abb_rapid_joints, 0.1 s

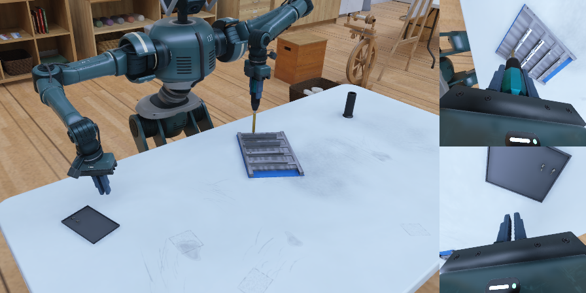R joints 82 90 -93 90 -80 78 42, 374 -518 838, 3 17 -98, -68 -72 -15, 8. L joints 131 42 -117 132 -65 73 -20, 311 141 968, 1 0 -100, 99 -16 1, 33. Torso joints 326. Base. Camera 1356 -873 1575, -67 54 -50, 62 79 3
T_ROB_R: MoveAbsJ [82.1,89.5,-92.6,90.5,-79.8,77.8,41.9], vmax, fine, tool0;
T_ROB_R: g_MoveTo 7.7;
T_ROB_L: MoveAbsJ [131.3,41.7,-116.6,132.2,-65.1,73.4,-19.6], vmax, fine, tool0;
T_ROB_L: g_MoveTo 33.4;
Set_torso [325.7];
Set_base [0.0,0.0,0.0];

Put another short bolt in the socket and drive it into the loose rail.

T_ROB_R: MoveAbsJ [81.1,88.7,-92.5,86.3,-82.9,77.8,48.1], vmax, fine, tool0;
T_ROB_R: g_MoveTo 8.9;
T_ROB_L: MoveAbsJ [131.4,41.7,-116.5,132.2,-64.9,73.5,-19.6], vmax, fine, tool0;
T_ROB_L: g_MoveTo 0.3;
Set_base [-0.1,0.1,0.0];
